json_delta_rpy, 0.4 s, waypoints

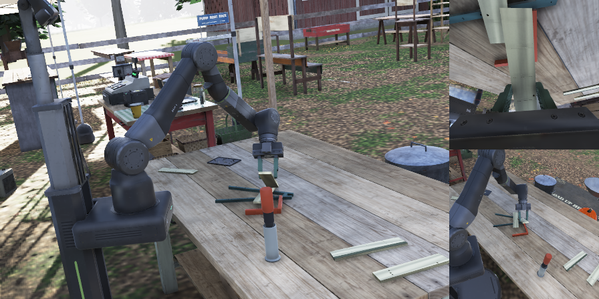R 530 153 134, -12 -57 -81, 98 -21 0, 44. Base. Camera 437 -1585 740, -3 96 -27, 99 0 -11

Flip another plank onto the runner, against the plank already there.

{"arm": {"position": {"x": -49.6, "y": 92.5, "z": -52.6}, "rotation": {"roll": 27.5, "pitch": -5.8, "yaw": -8.1}, "grip": 0.38}, "base": {"forward": -0.1, "left": 0.1, "turn_left": 0.0}}
